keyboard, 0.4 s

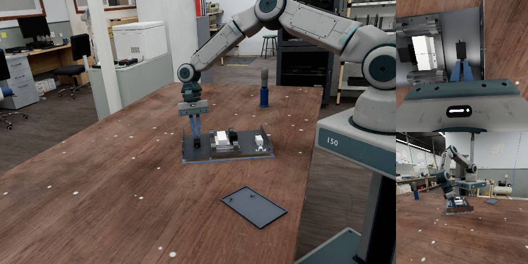R -39 451 1018, 5 95 -32, -100 4 -2, 6. Base. Camera 497, -3 40 92, 100 7 0

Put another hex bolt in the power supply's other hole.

> f5 s1 x1
